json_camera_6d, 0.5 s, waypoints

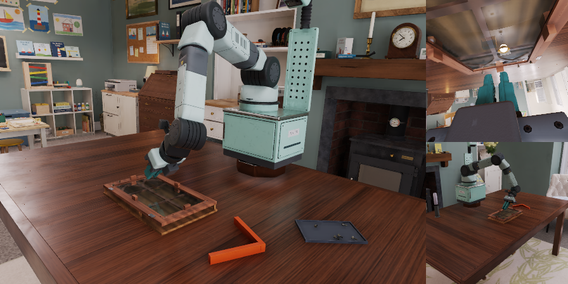R -182 90 879, -54 49 69, -73 15 -67, 11. Camera 395, 3 -97 -25
{"arm": {"position": [-0.182, 0.090, 0.879], "rotation": [0.429, 0.861, -0.272, -0.727, 0.150, -0.670], "gripper": 0.011}}

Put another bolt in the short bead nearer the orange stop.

{"arm": {"position": [-0.023, 0.111, 0.823], "rotation": [0.813, 0.443, -0.379, -0.502, 0.203, -0.841], "gripper": 0.019}}
